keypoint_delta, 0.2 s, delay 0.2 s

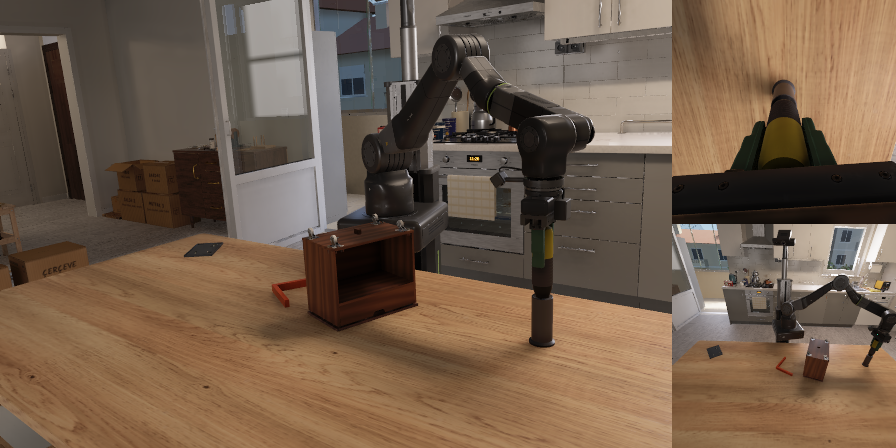R 363 331 1016, 0 100 1, 60 0 80, 38. Base. Camera 503, -2 23 97, 100 7 0

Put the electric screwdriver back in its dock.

R499500500486501481515500520 B500500500
